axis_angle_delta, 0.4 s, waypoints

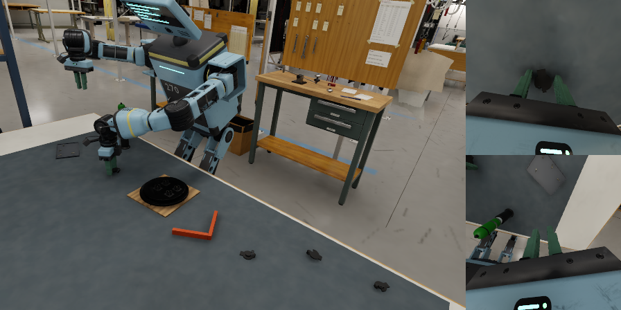R 448 -292 1047, 0 1 -100, 49 -87 -1, 16. L 531 34 774, -1 0 -100, -79 -62 1, 44. Base. Camera 1107 1060 1466, -73 -50 -47, -61 79 10

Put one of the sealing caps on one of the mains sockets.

right position: 0.0 0.0 0.0
left rotation: 0.93 -0.35 -0.12 0.1; gripper: 0.4
